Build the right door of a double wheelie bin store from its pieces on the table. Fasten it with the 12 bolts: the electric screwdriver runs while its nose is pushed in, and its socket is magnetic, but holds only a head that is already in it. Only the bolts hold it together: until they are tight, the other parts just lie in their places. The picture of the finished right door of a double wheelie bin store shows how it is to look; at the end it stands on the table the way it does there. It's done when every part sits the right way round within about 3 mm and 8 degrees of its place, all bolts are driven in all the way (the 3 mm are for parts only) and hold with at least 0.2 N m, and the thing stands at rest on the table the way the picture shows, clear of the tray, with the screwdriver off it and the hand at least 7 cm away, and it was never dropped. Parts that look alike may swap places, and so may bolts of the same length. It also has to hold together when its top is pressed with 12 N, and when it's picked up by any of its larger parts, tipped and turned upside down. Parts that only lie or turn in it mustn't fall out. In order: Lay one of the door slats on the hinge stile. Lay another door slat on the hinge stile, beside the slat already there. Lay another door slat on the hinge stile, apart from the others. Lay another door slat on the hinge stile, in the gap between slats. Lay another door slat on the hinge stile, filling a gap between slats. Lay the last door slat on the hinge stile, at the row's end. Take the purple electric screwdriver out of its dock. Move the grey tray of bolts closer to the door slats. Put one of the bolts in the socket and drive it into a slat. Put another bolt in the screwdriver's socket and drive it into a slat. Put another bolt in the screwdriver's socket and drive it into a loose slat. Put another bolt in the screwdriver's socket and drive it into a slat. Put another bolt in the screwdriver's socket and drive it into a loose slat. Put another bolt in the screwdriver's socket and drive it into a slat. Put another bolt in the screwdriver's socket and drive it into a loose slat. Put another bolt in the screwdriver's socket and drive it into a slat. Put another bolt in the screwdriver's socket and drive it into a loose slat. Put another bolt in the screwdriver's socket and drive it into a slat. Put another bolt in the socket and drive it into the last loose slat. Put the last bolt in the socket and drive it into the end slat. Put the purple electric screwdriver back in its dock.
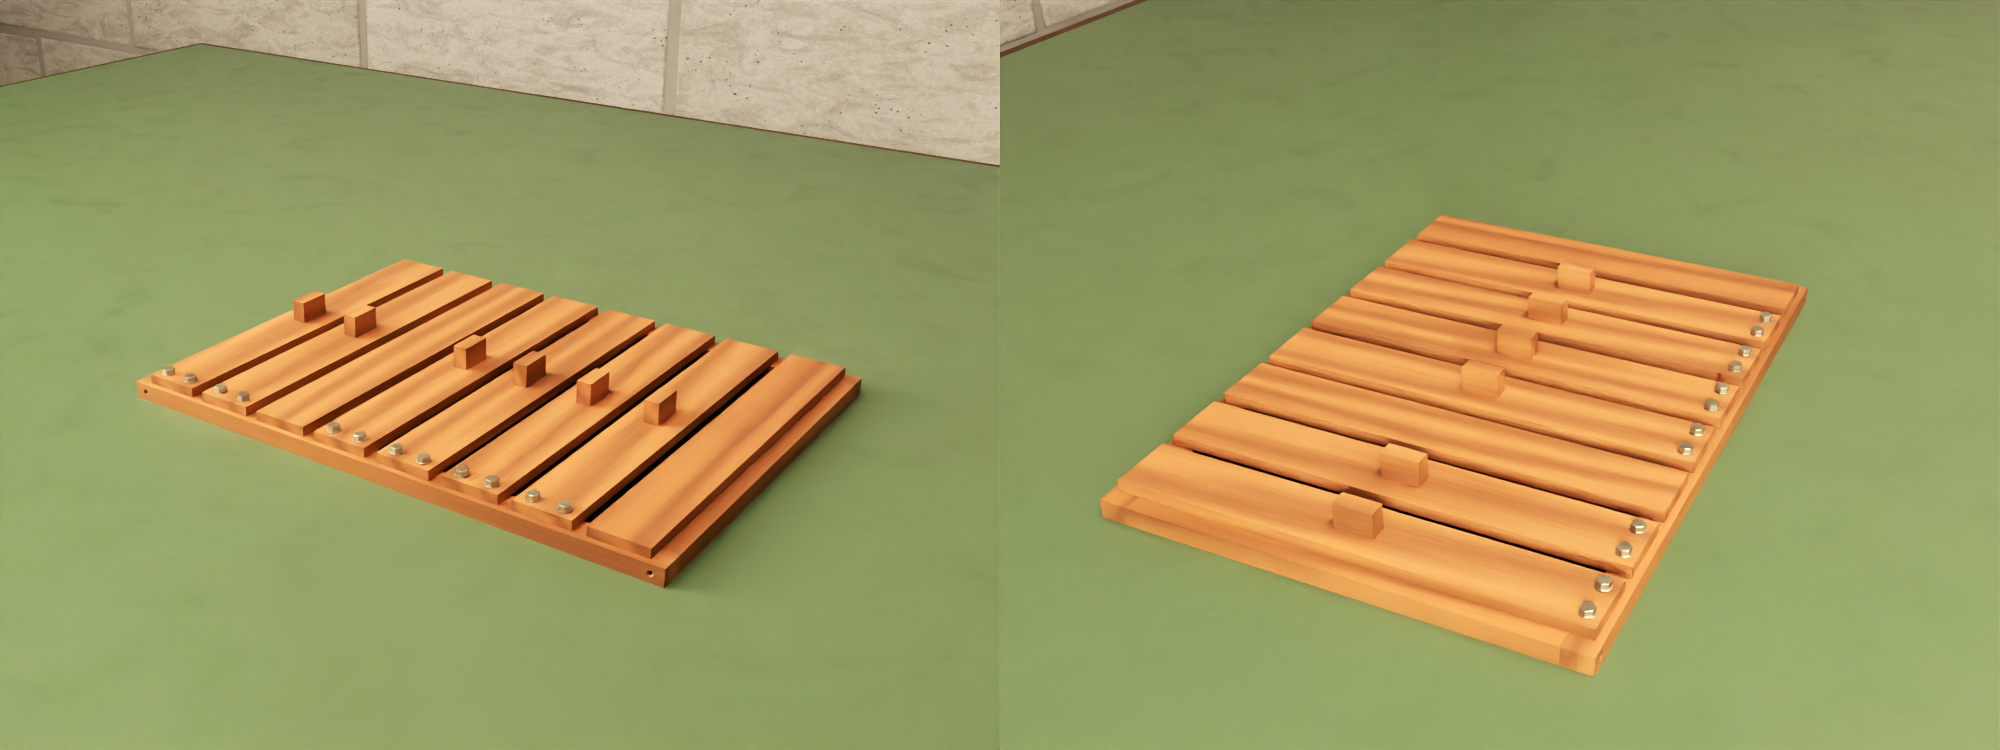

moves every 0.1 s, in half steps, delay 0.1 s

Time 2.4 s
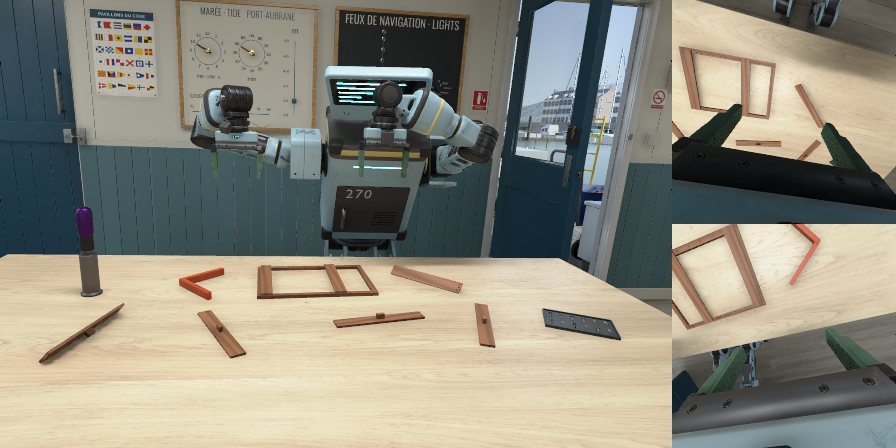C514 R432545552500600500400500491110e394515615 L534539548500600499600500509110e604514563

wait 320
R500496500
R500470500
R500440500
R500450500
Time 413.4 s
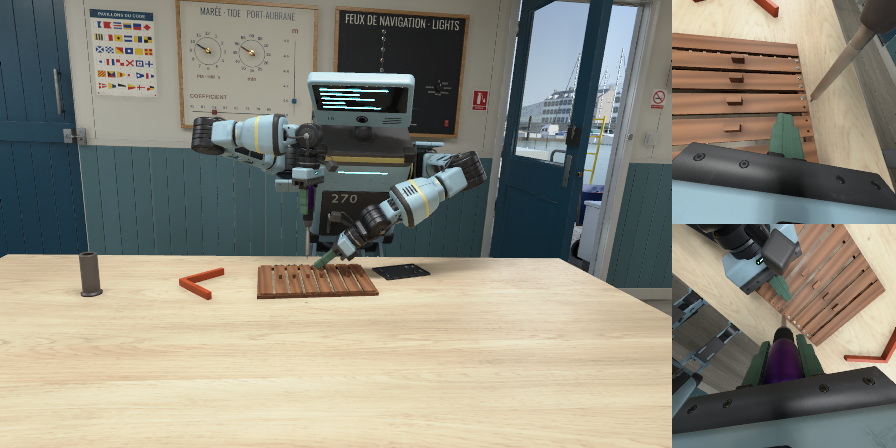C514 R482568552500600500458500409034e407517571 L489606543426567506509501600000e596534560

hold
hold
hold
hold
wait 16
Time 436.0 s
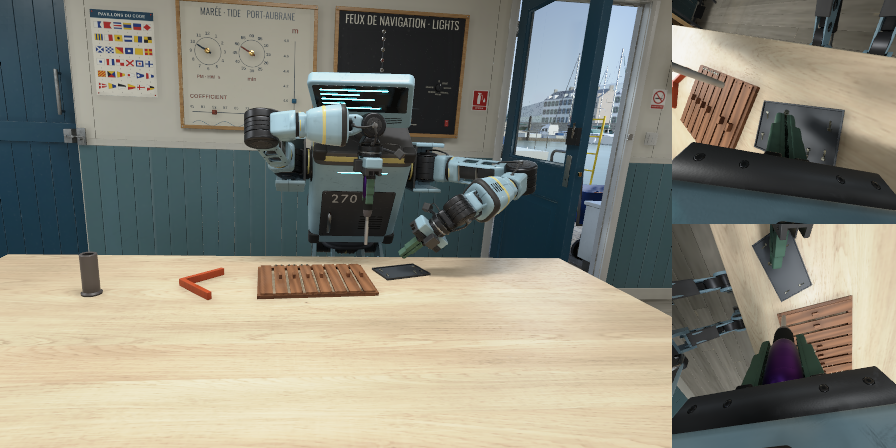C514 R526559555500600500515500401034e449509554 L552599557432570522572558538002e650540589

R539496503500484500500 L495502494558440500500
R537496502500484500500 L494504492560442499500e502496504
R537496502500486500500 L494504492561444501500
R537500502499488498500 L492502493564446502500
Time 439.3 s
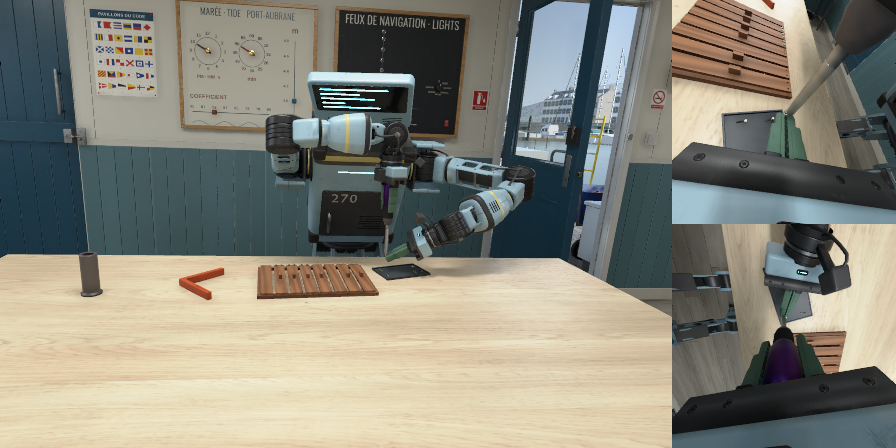C514 R541565554500600500534500406034e464513552 L541601554415552513504481598002e648545588

L500498500
R499500498 L500496500501500502500
R503500496
L502500499496500502500
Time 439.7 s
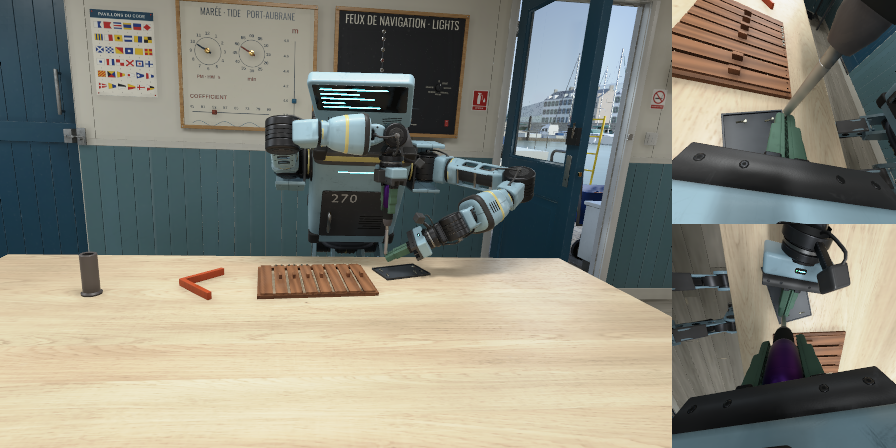C514 R541565554500600500533500406034e463513552 L541601554415551513504481598002e648546588

L501500497487500502500
L499500498479500502500
R499498503 L499498498476500501500
L499498498478500500500
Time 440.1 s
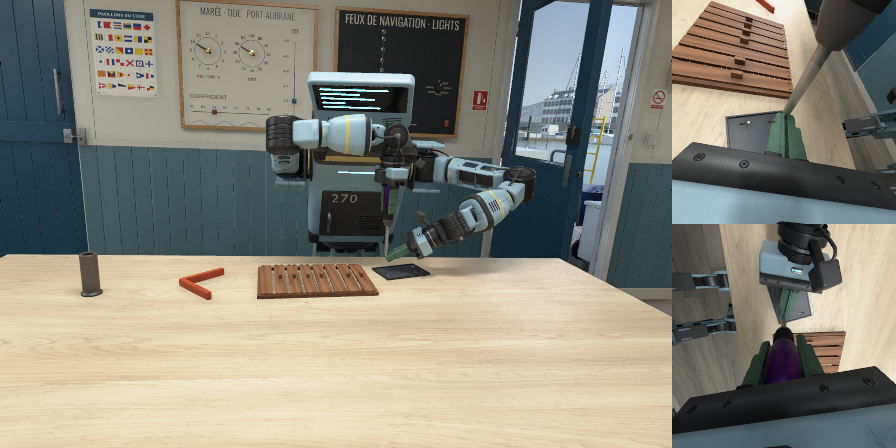C514 R541565554500600500533500406034e464513552 L541601554415552506504494600002e650546590

L499500498487500500500
L500500500
hold
hold
hold
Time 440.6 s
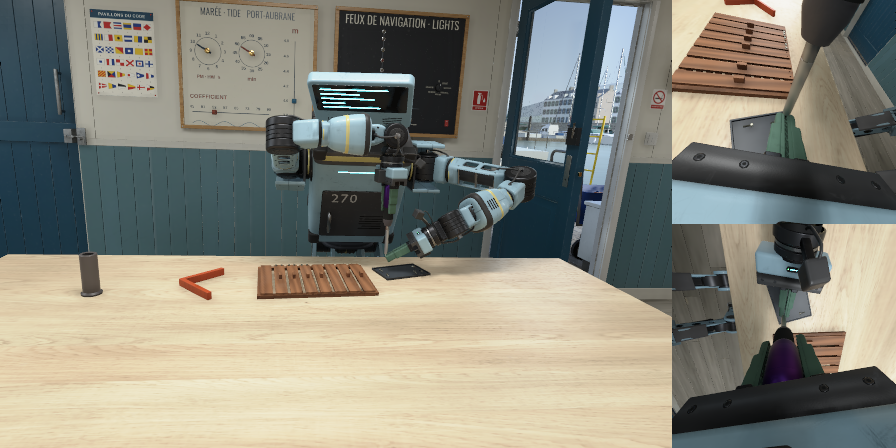C514 R541565554500600500533500406034e464513552 L541601554415552503504500600002e650545590

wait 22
L500500500500500500514
L500500500500500500508
hold
hold
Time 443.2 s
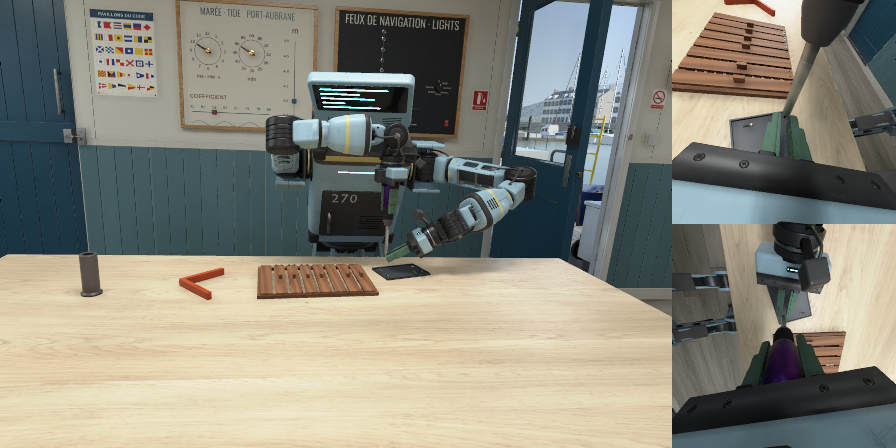C514 R541565554500600500533500406034e464513552 L541601554415552503504500600012e650545590

hold
L511494499
R498498501 L523484497500500500491
R483498502500508500500 L510478493499500498500
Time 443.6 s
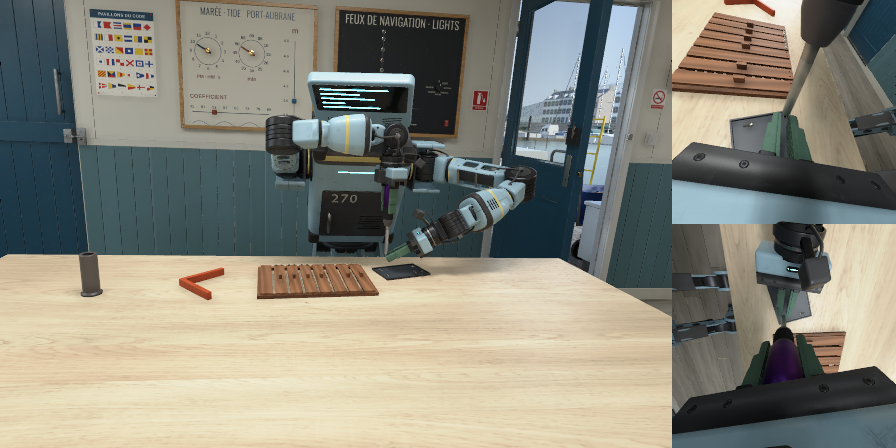C514 R541565554500600500533500406034e463513552 L543600553415552503504500600003e652545592

R461496502500518500500 L483480488498502496500
R432496498500528500500e436490505 L448488481499502494500
R416496497500534500500 L423498476500502491500
R410496498500538500500 L410502476500502491500e420468424
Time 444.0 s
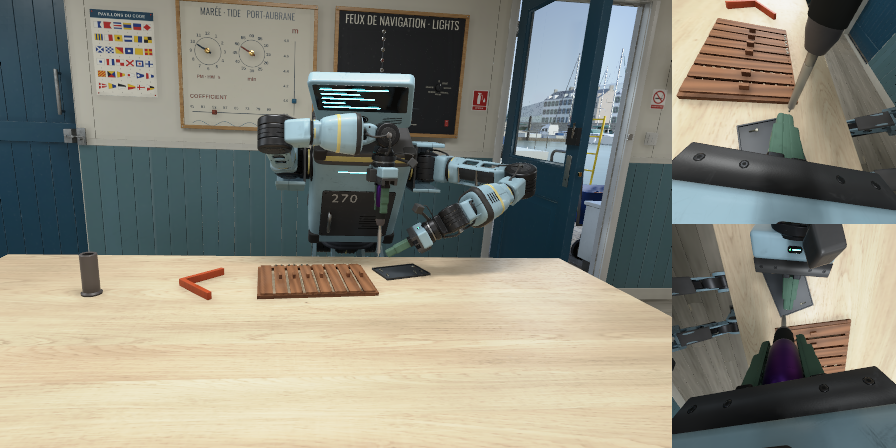C514 R533565554500600500522500402034e455512552 L539597551416554503505501600000e648542587

R410494498501538502500 L406502478500502491500
R410494498501538502500 L409502479498502492500
R408494499501538502500 L409504479498502492500
R408492499500538500500e411500538 L410500476498502492500
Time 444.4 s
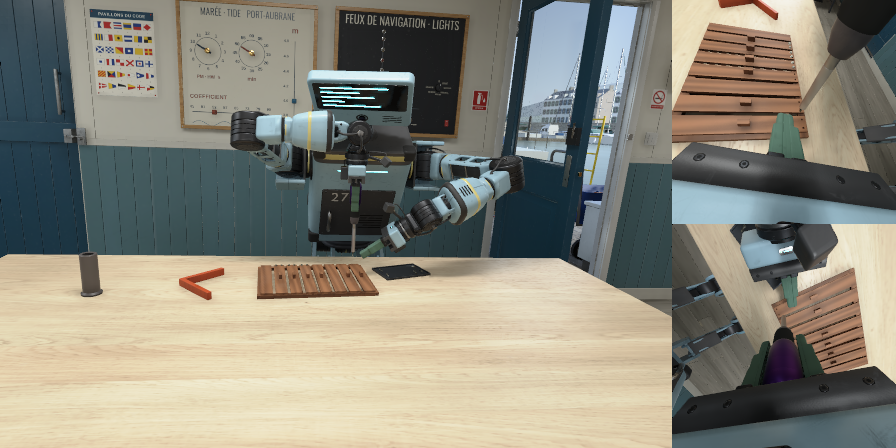C514 R514564553500600500494500400034e436512556 L520597546420559505507500600000e630536572

R410496498500538500500 L412502477500502491500e401474458
R413502496500536500500 L413504479500502491500
R422508496501532502500 L416504479498502492500
R450518498501520502500 L435520486499500494500
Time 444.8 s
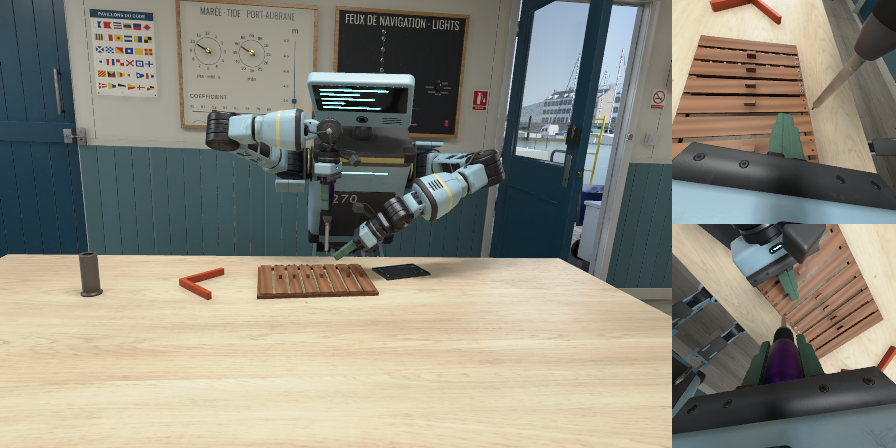C514 R492564553500600500463500407034e414514566 L498598540424565507509500600000e604532562

R479520499 L459532489
R497514499 L482536496
L496530500500500500500
L498520501
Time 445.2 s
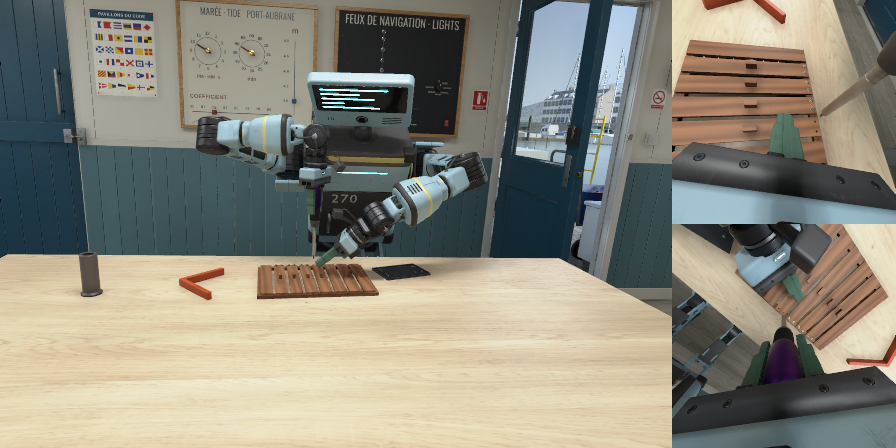C514 R487568552499600500458500409034e412516567 L490603539426567507509500600000e597535560

L498512501
L500506500
hold
hold
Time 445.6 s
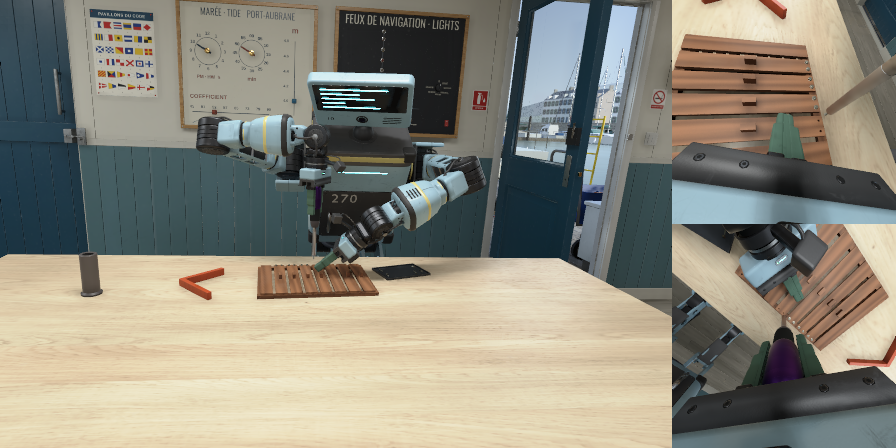C514 R487568553499600500458500409034e412516567 L490606539426566506509500600000e597537560

hold
hold
hold
hold
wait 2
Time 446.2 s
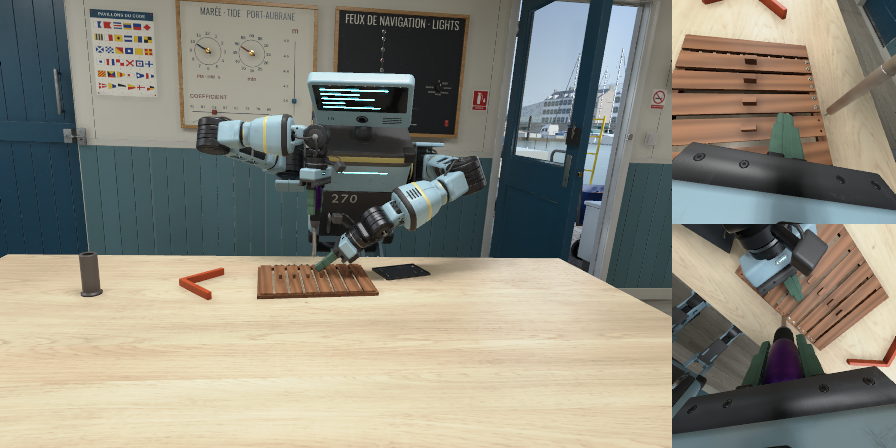C514 R487568553499600500458500409034e412516567 L490606539426566506509500600000e597537560

hold
hold
hold
hold
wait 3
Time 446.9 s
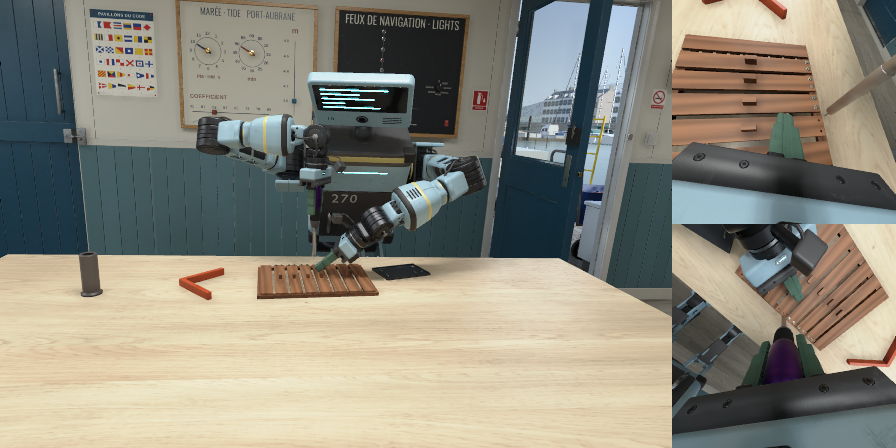C514 R487568553499600500458500409034e412516567 L490606539426566506509500600000e597537560

hold
hold
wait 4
R502506499
R502514499
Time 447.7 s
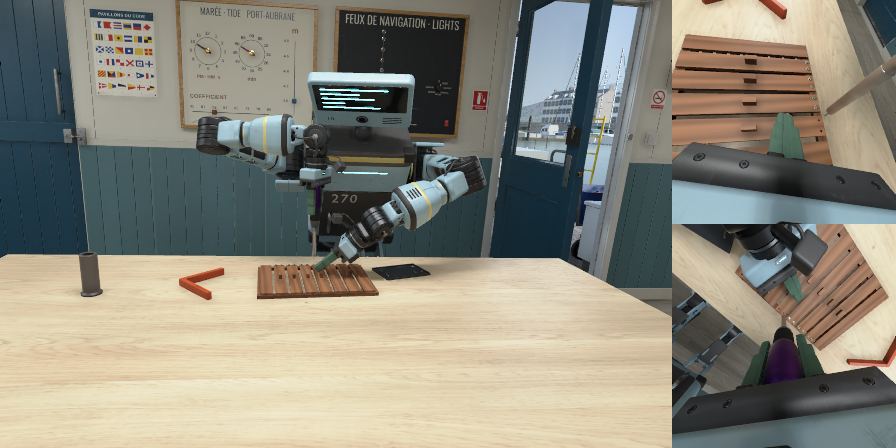C514 R487568553499600500458500409034e412516567 L490606539426566506509500600000e597537560

R502520499
R502518499
R503514501500502500500e502500499
R502510499
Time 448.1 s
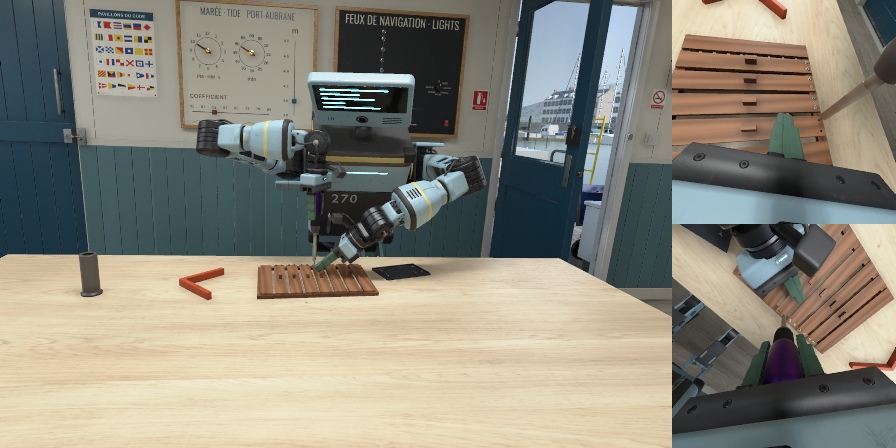C514 R488572553499600500458500409034e412518566 L490606539426566506509500600000e597537560

hold
hold
R500500500
hold
hold
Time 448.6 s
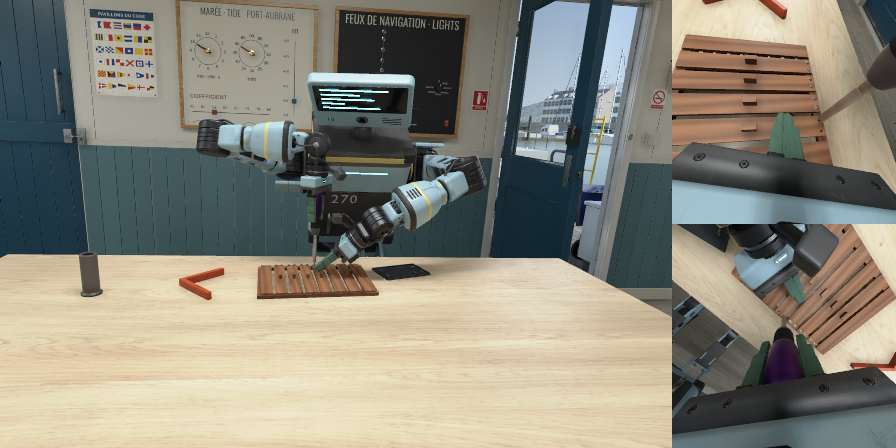C514 R488573553499600500457500410034e412518566 L490606539426566506509500600000e597537560

R502500499
R502506499
R500512500
R500514500
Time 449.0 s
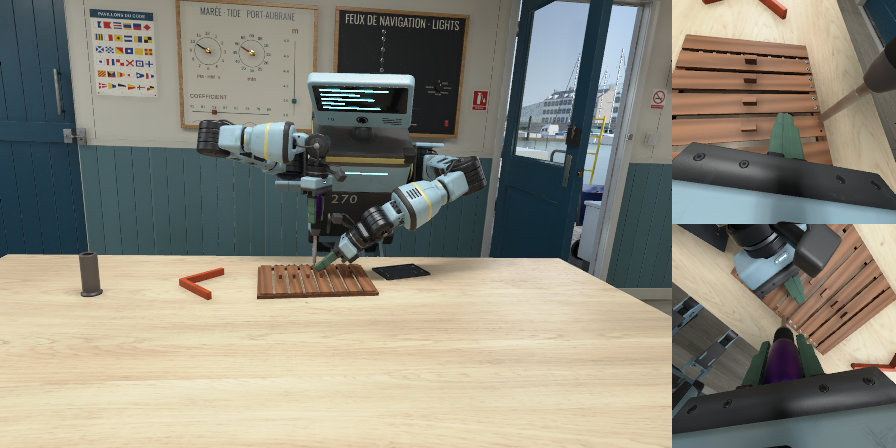C514 R488574553499600500457500410034e413518566 L490606539426566506509500600000e597537560

R499516498
R499512498
hold
hold
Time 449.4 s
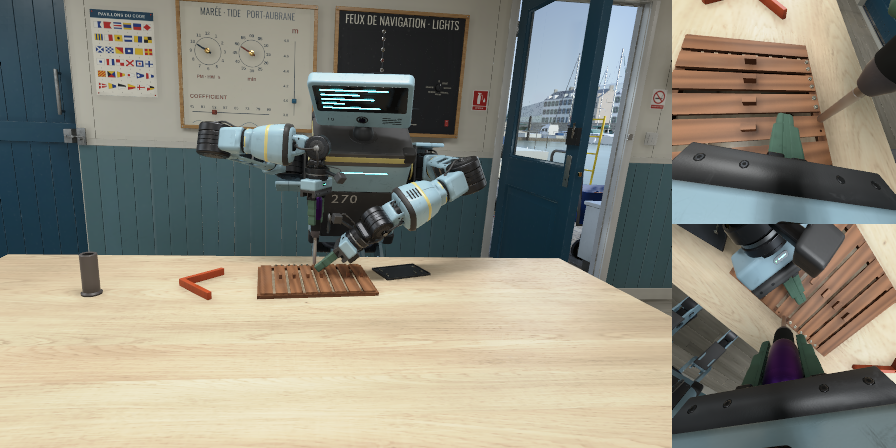C514 R488575553499600500457500410034e412519566 L490606539426566506509500600000e597537560

hold
hold
R500508500
hold
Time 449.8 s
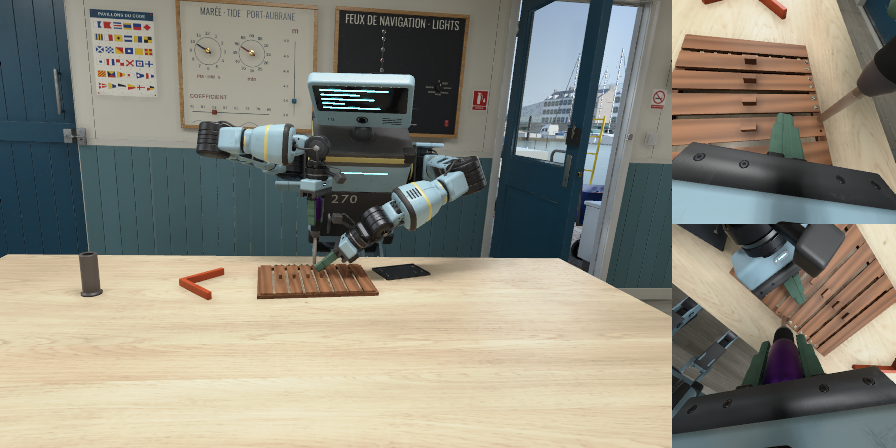C514 R488575553499600500457500410034e412519566 L490606539426566506509500600000e597537560

hold
R499510498
hold
hold
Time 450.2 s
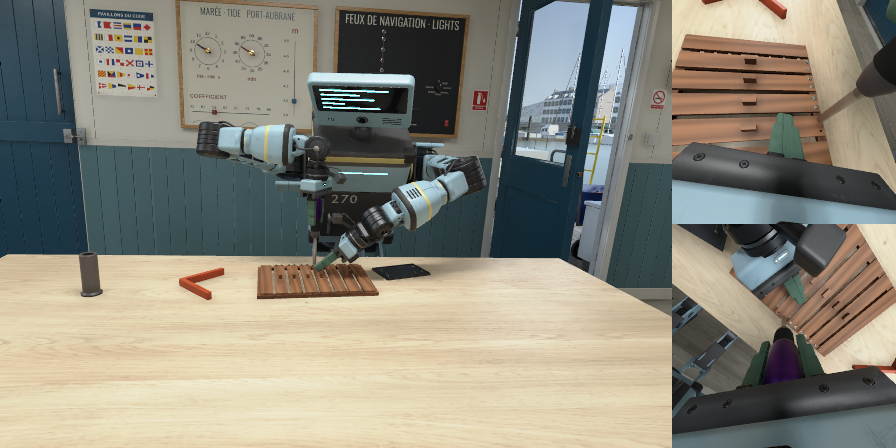C514 R488576553499600500457500410034e412519566 L490606539426566506509500600000e597537560

hold
hold
hold
R500508500
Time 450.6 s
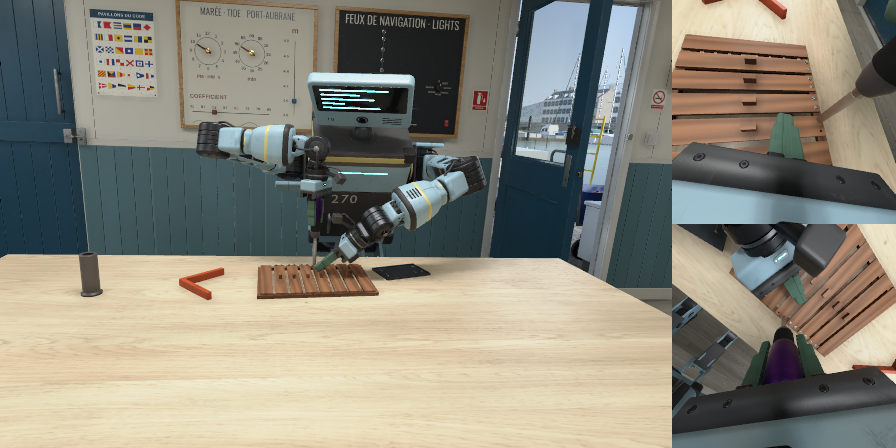C514 R488576553499600500457500410034e412519566 L490606539426566506509500600000e597537560

hold
R500510500
hold
hold
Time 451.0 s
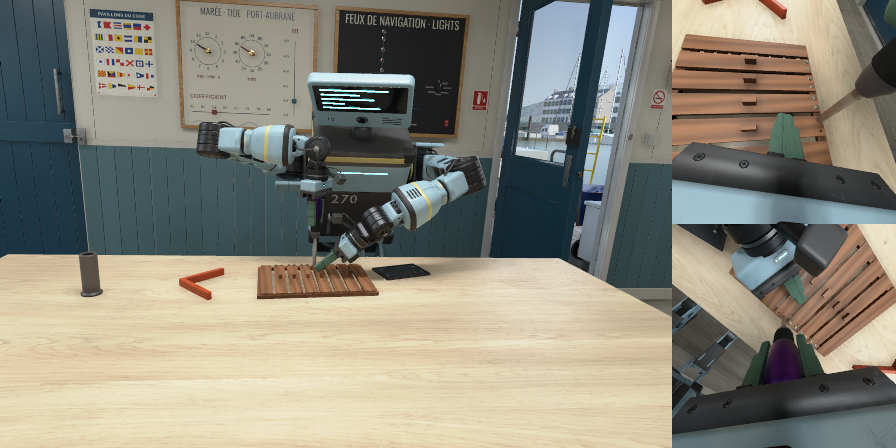C514 R488576553499600500457500410034e412519566 L490606539426566506509500600000e597537560

hold
hold
hold
R499510498
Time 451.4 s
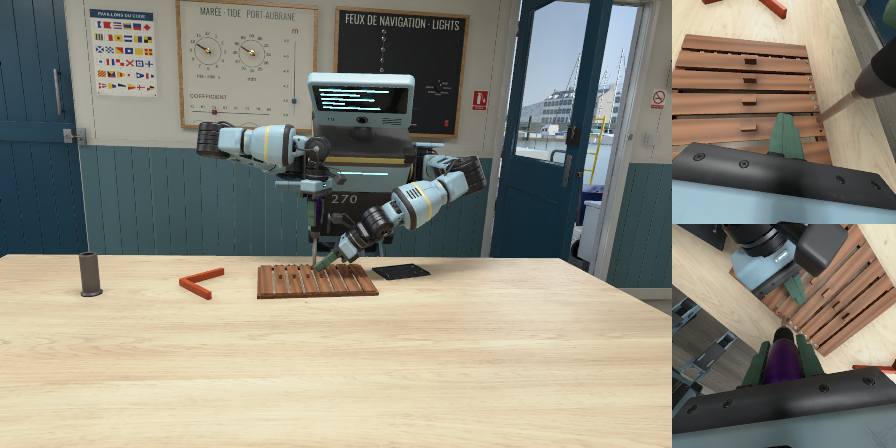C514 R488576553499600500457500410034e412519566 L490606539426566506509500600000e597537560

hold
hold
hold
hold
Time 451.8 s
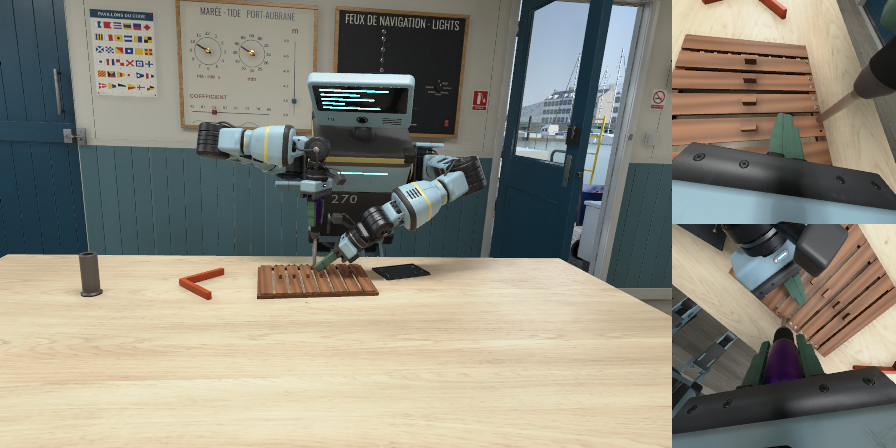C514 R488576553499600500457500410034e412520566 L490606539426566506509500600000e597537560

hold
R500510500
hold
hold
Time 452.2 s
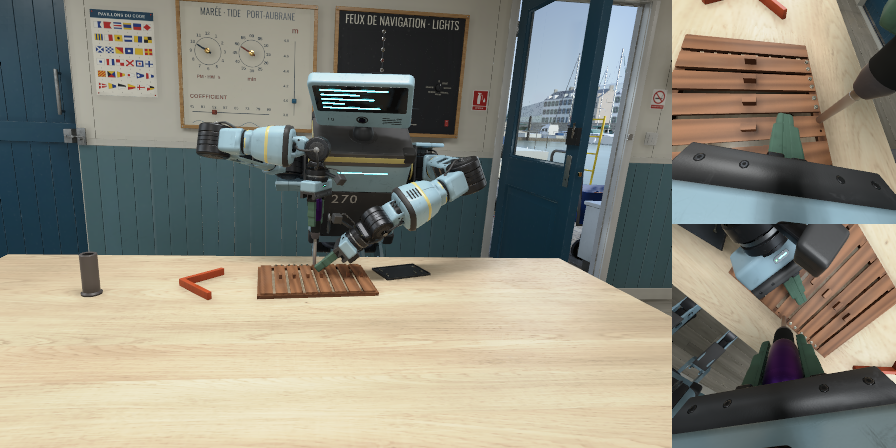C514 R488576553499600500458500409034e412520566 L490606539426566506509500600000e597537560

hold
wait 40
R499506498
R499500498
R499492498
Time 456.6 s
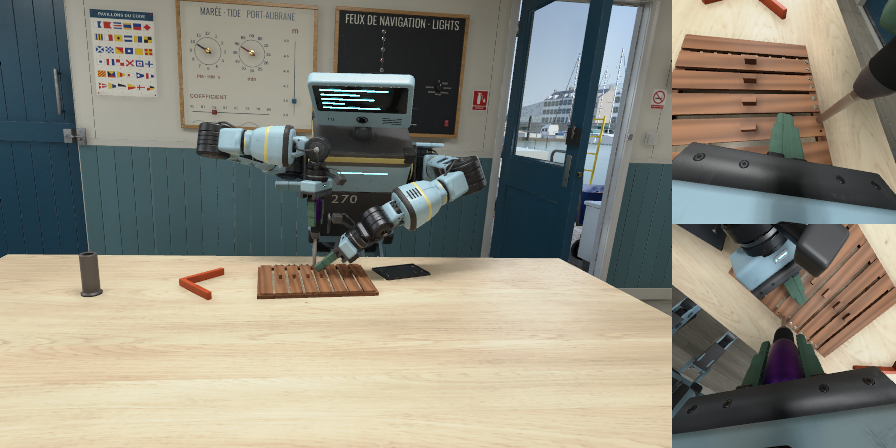C514 R488576553499600500457500410034e412520566 L490606539426566506509500600000e597537560

R499486498
R499478498
R500468500
R500468500 L503500501
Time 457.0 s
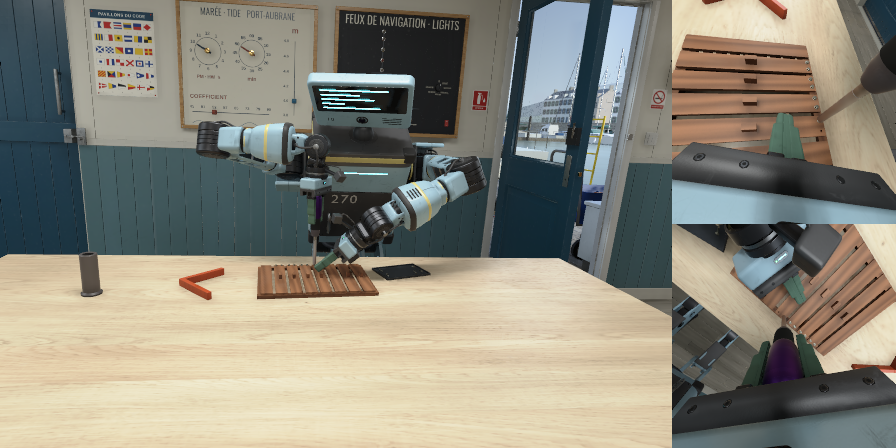C514 R488573552499600500457500410034e412519566 L490606539426566506509500600000e597537560

R502466499 L503484501
R502464499 L519472502492504493514
R500466500 L551470508476512483509
R499472503 L582480513462520472500
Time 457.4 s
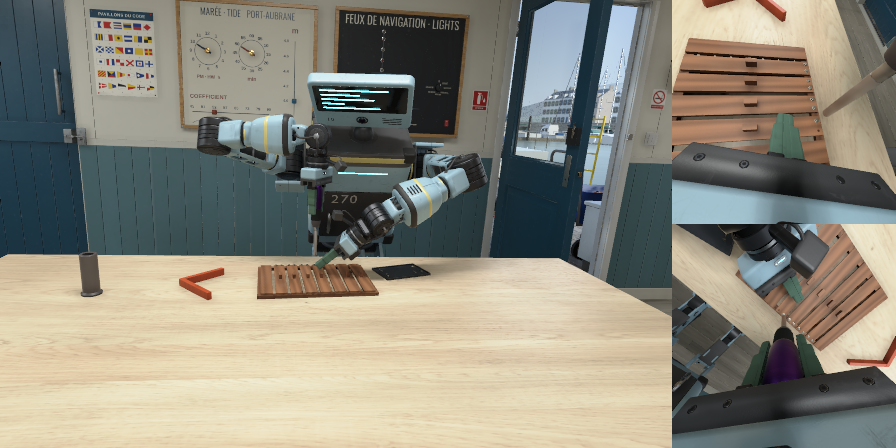C514 R488566552499600500457500410034e413516567 L491603539427568506510502599002e598533560

R501484502 L602494516454528462500
L610502519453532454500
L613506520454536452500e485386546
L612504518457538450500e497420539
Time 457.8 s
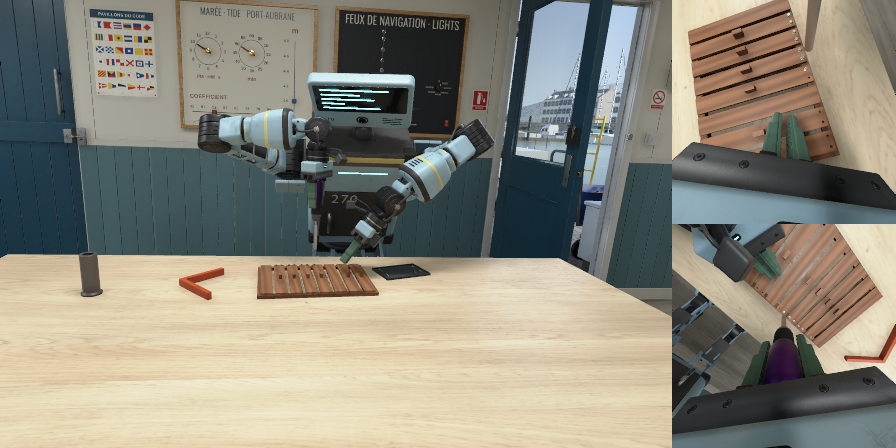C514 R488563552499600500457500410034e413514567 L512600542447584493532527591008e599508567

L616504518462540447500e516450532
L618502517468540445500e532472524
L620502516471542443500e545490518
L617498515476542443500e547500513
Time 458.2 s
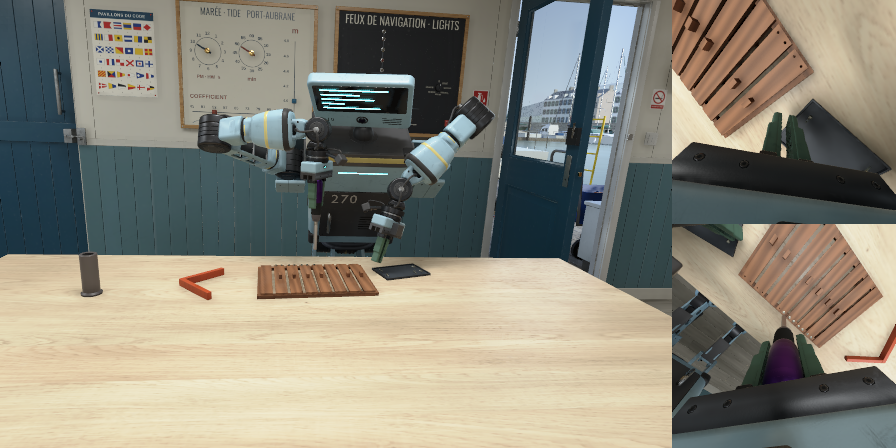C514 R488563552499600500457500410034e413515567 L536601546477595479567532567008e603495574

L619496514480542438500e543508510
Re499494503 L600502513487536446500e536518500
L564514508493524463500e527532491
L531518504497510481500e516532487
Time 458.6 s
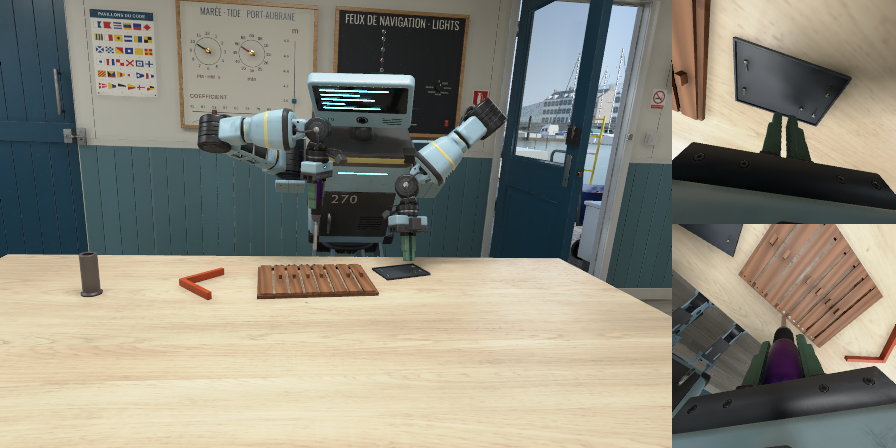C514 R488563552499600500457500410034e413514567 L560601549507594467592507540008e612497576

hold
L503502501
hold
hold
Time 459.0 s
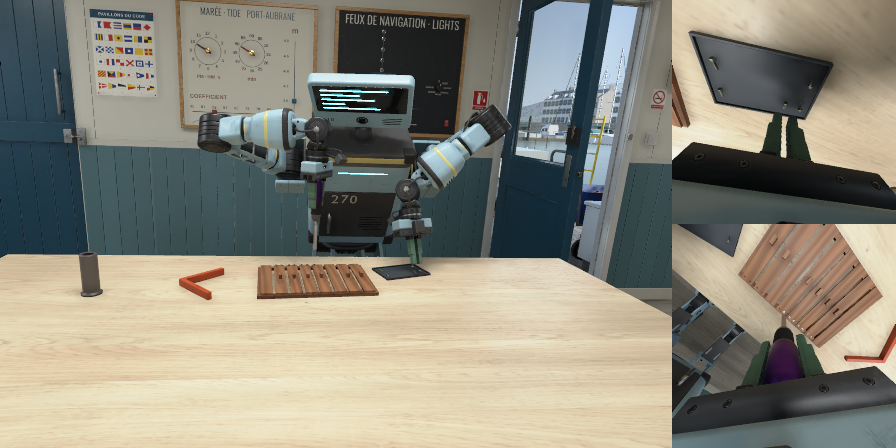C514 R488563552499600500457500410034e413514567 L564603550513593465594500535008e614501575

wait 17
L500504500
L501512497500502500500e505518493
L501520493e512532487
L500526491e517544485
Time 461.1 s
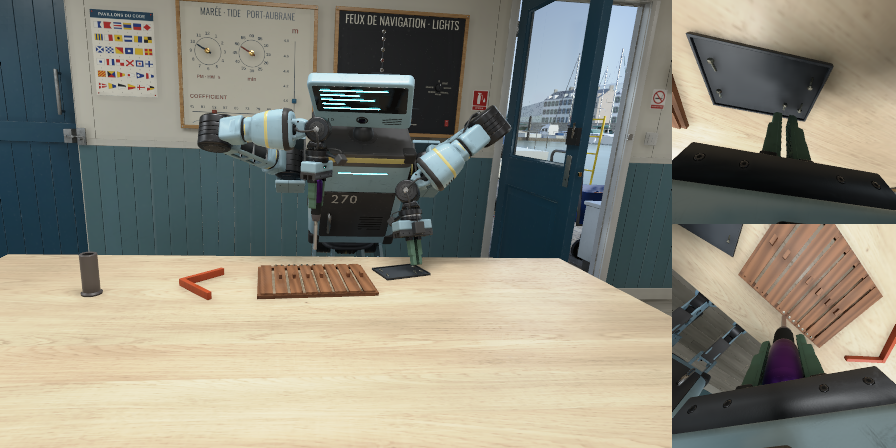C514 R488563552499600500457500410034e413514567 L564604549513593465594500535008e615502574

L500526491e518548487
L500520496e515538490
L500510496
L501504497e505512497
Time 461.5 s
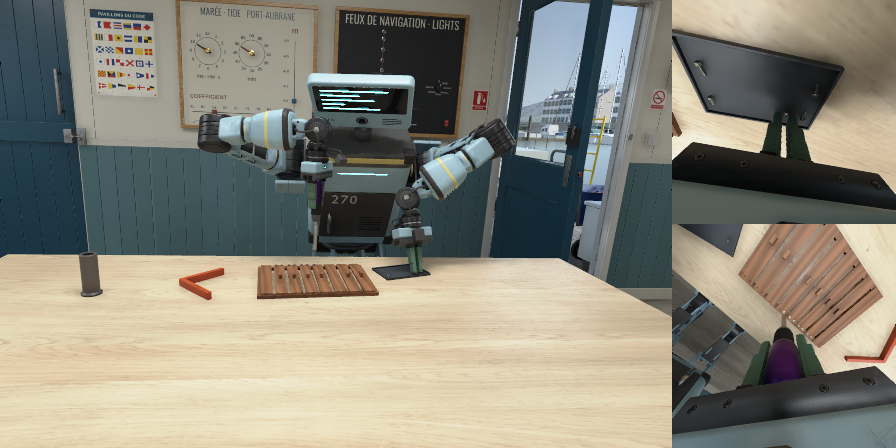C514 R488563552499600500457500410034e413514567 L564609548513593465594500535008e618511571

hold
hold
L502504499500500500492
hold
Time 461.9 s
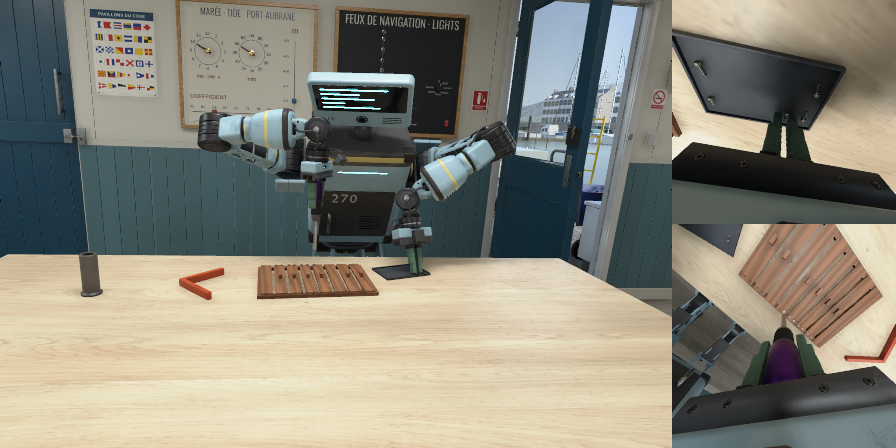C514 R488563552499600500457500410034e413514567 L564609547513593465594500535006e619512571

hold
hold
hold
hold
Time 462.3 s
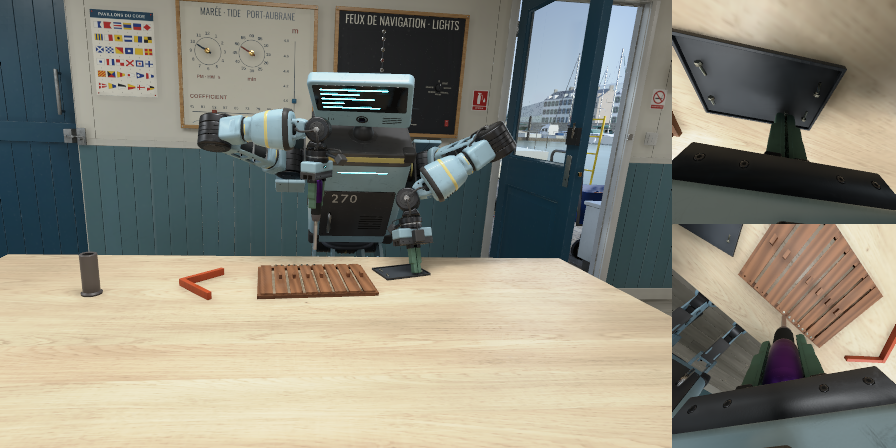C514 R488563552499600500457500410034e413514567 L564609547513593465594500535002e619512571

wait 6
R509498500500496500500 L499498503
R523498502500490500500 L497488508e508502503
R539498503500486500500 L494478510502496508500e530512510
R553494507500480500500 L491472509504488521500
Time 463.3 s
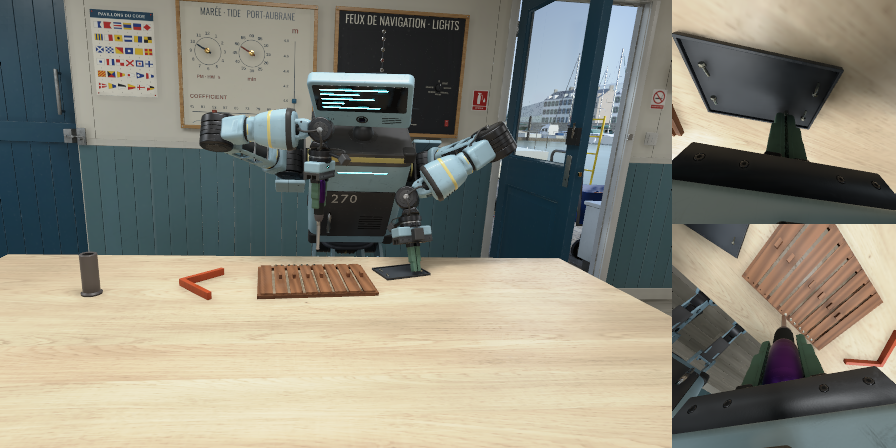C514 R491563553499600500462500408034e415513566 L563607548513593465594500535002e620513571

R562492507500478500500 L490476507507476537500
R564492504499478498500 L488482508513466552500
R565490501499478498500 L486484507521458559500
R564490502500476500500e562486480 L485484505526458561500
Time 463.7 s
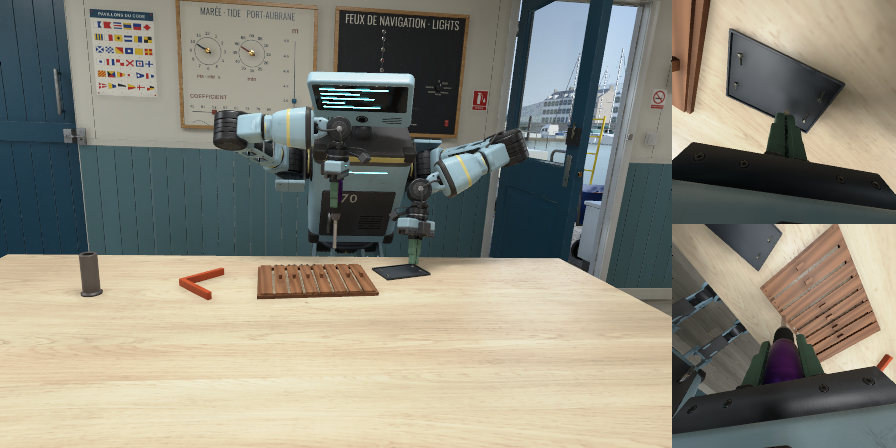C514 R504562554500600500477500403034e426511560 L561603550491596472581524554002e633517578

R562490503500476500500 L484484504530458559500
R558492504500478500500 L482486504535460556500
R558492504500478500500 L479490504540462554500
R560494504499478498500 L478496504544464552500
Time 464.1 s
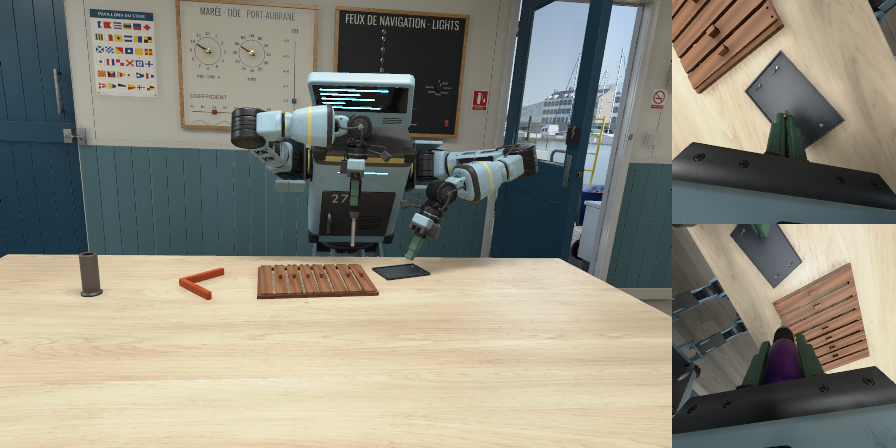C514 R519560554499600500496500400034e442509555 L557599551453588489542533585002e649529590

R562492503499478498500e559494493 L478502504547466550500
R562490503500478500500 L479504504553468547500e517556516
R562488503500476500500 L480502505555472544500
R561490505499476498500 L479498506559476542500
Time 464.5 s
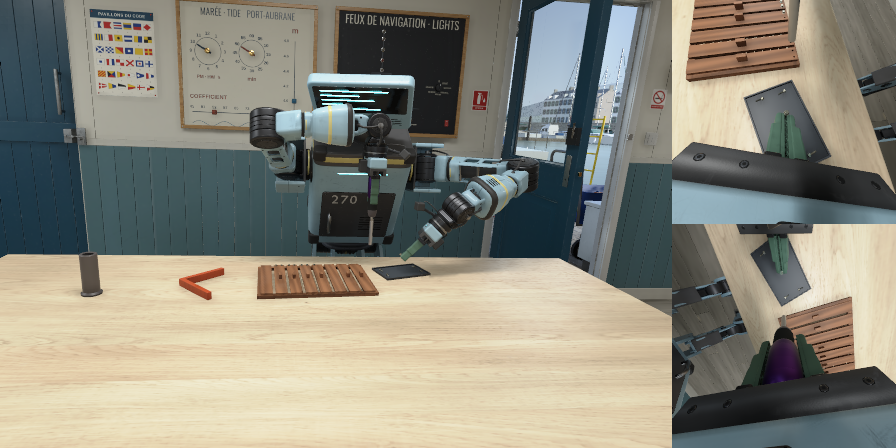C514 R531558555499600500511500401034e452509554 L553600552429570502514511598002e653538593

R555502504499480498500 L471502510550482533500
R547516504500486500500 L460504509530490521500
R530522501500492500500e530508496 L454504507513496509500
R512522501 L459502507
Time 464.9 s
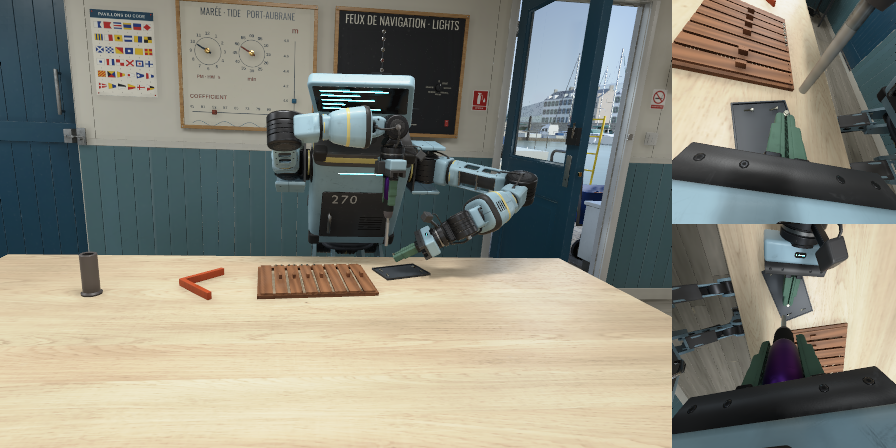C514 R542561556500600500524500403034e465511553 L545601554415552513504482598002e651550591

R502514499 L473500504
hold
R500500500 L500498500500500500500
hold
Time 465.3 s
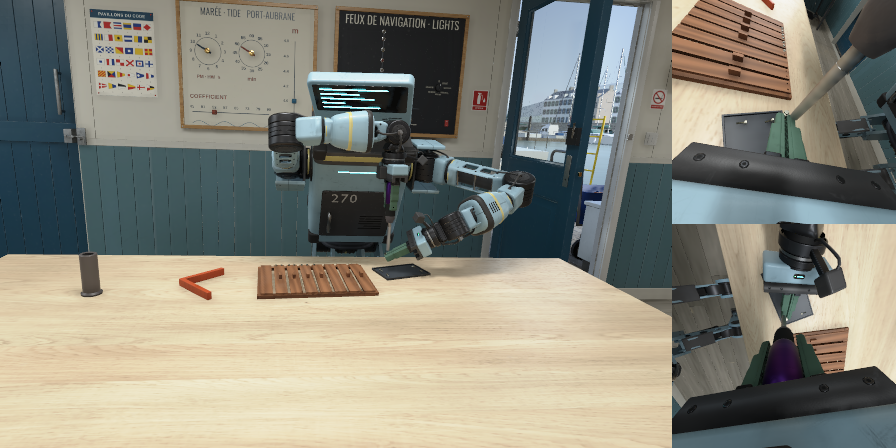C514 R542563556500600500525500403034e465511553 L541601554415552513504482598002e649549589

hold
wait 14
R496498497
R493498495500498500500
R490502494
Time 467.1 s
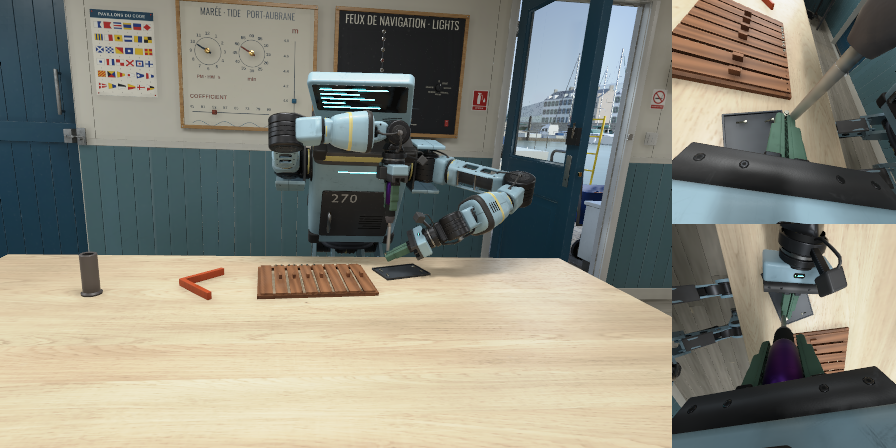C514 R542563555500600500525500403034e465512553 L541601554415552513504482598002e649549589

R491506496
R495508498
R497508499
R499504498
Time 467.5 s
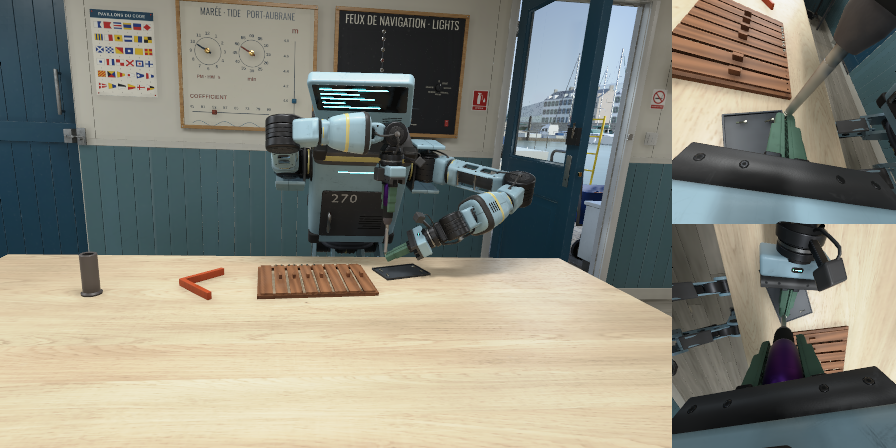C514 R540565555500600500525500403034e463513552 L541601554415552513504482598002e649549589

R496502497
R499500498
R503500496
L502498499494500501500
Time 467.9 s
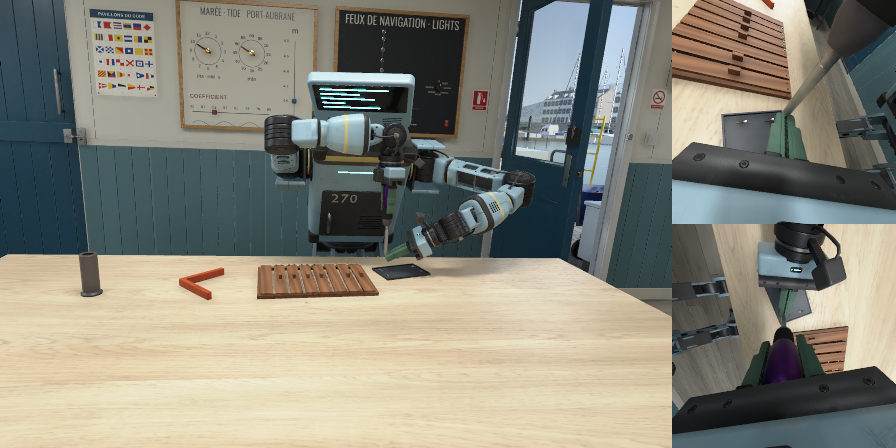C514 R540565554500600500525499403034e463513552 L541601554415552513504482598002e649549589

R500498500 L501498497483500502500
L499500498476500501500
R499500503 L500500500474500502500
L500500500482500500500
